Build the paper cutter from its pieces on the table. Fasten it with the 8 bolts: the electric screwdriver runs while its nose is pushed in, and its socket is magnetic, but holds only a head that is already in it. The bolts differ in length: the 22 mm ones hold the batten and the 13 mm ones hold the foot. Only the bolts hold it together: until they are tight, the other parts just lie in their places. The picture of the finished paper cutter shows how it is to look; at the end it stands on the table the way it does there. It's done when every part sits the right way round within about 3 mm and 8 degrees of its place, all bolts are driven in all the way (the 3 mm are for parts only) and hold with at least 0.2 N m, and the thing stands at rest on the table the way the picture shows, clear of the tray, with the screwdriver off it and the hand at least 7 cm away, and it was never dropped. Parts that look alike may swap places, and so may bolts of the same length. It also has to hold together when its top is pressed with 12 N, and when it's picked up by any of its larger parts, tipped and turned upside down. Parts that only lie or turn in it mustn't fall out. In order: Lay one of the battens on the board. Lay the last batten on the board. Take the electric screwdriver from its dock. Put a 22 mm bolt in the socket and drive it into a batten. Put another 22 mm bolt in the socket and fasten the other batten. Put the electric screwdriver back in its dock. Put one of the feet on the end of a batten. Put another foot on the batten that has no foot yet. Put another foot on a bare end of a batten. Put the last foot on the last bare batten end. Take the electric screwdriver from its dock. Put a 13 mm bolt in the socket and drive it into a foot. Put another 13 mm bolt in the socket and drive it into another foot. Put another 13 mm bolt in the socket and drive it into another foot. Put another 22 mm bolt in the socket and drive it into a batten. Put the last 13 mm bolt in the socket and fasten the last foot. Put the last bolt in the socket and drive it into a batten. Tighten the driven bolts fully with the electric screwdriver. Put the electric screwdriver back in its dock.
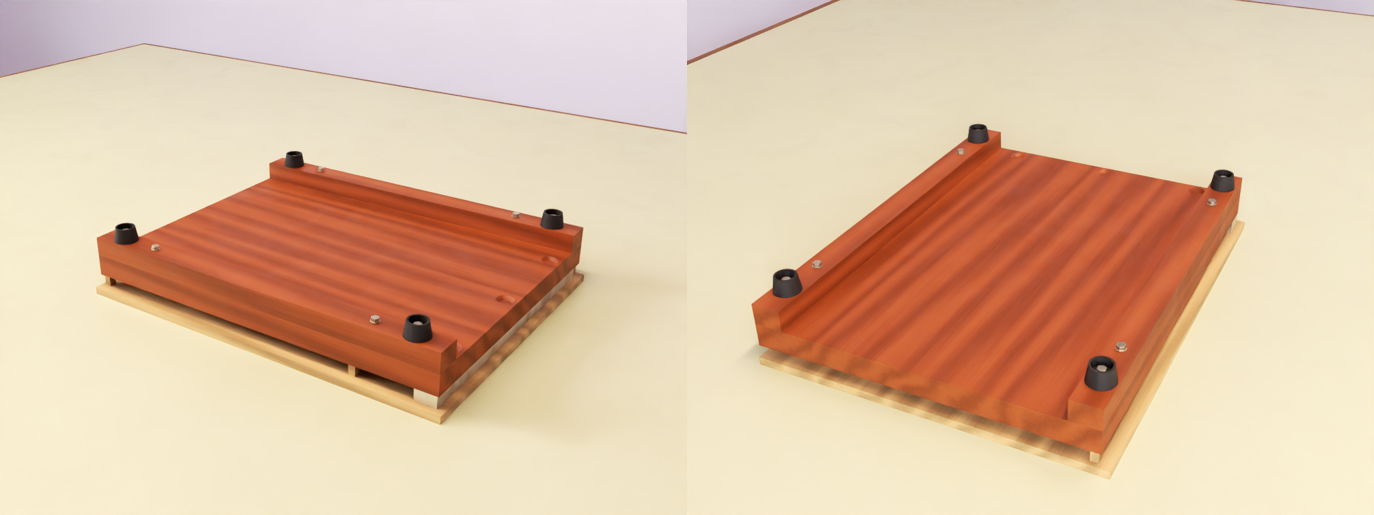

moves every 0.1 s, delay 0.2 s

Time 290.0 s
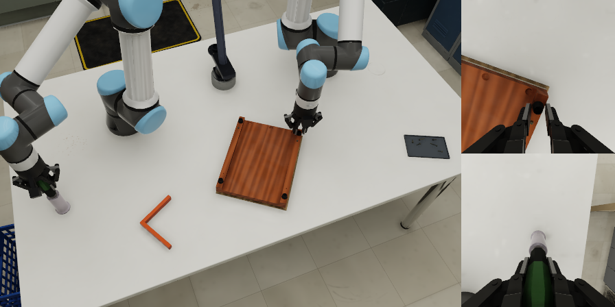C557 R352772395500600501407500464028 L554791463499600500600501509023

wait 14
L500499500
R500496500 L500494500
R500489500 L502487500
R500477500 L508479501500497500500
R500465500 L515473500500493500487
R501455499 L528476499501486500500
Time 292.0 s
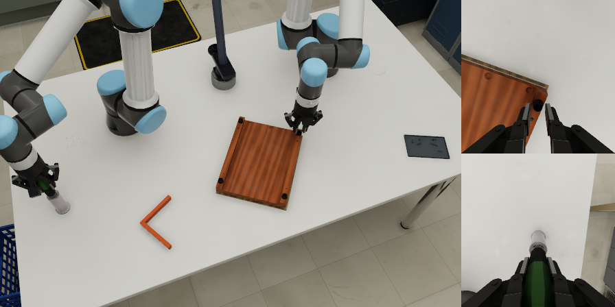C557 R352770395500600501407500464028 L554788463500600500600501509023

R504449499 L542483499501478500500
R515453503500501499500 L547490500501473500500
R528463507501501498500 L544494500500470500500
R538474510501501497500 L541498501500468499500
